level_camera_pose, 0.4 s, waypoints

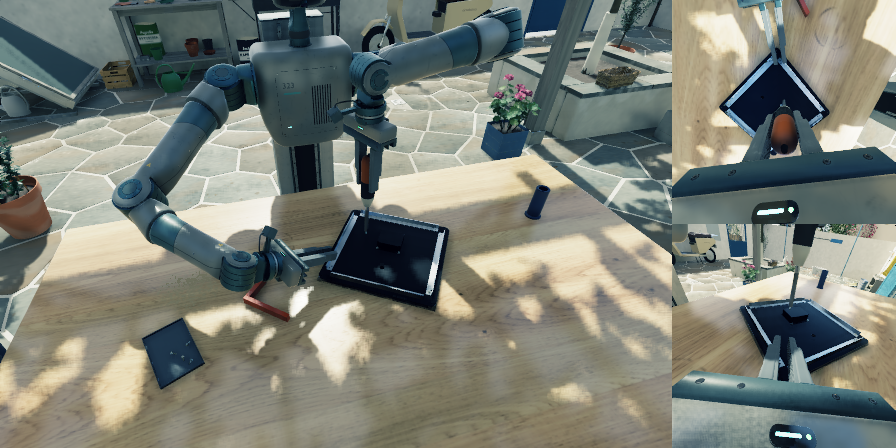R -35 671 676, 73 38 57, 61 0 -79, 13. L 64 497 744, 0 100 0, -60 0 80, 36. Base. Camera 743, -2 64 76, 100 3 0
R491668419573538557561500421013 L516624436500600500440500580036 B500500500

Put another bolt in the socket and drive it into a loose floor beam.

R456668396572564527535500406013 L551627446500600501440500580000
